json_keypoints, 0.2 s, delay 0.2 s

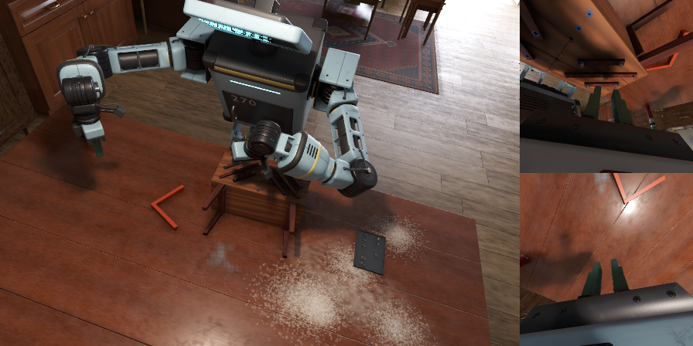R 524 -366 236, 0 0 -100, 67 74 -1, 18. L 377 28 205, -30 -41 -86, 61 -78 15, 20. Base. Camera 1159 258 1019, -67 -14 -73, -30 95 9
{"right": {"points": [524.8, -365.4, 356.3, 511.6, -380.0, 236.4, 537.4, -351.7, 236.2]}, "left": {"points": [413.2, 76.8, 308.8, 389.5, 12.3, 208.4, 365.0, 43.3, 202.2]}, "base": [0.0, 0.0, 0.000]}

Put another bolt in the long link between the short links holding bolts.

{"right": {"points": [524.8, -365.2, 356.3, 511.5, -379.9, 236.4, 537.3, -351.6, 236.2]}, "left": {"points": [405.7, 180.3, 308.6, 384.3, 104.9, 215.6, 372.1, 139.3, 199.2]}, "base": [-0.1, 0.1, 0.000]}
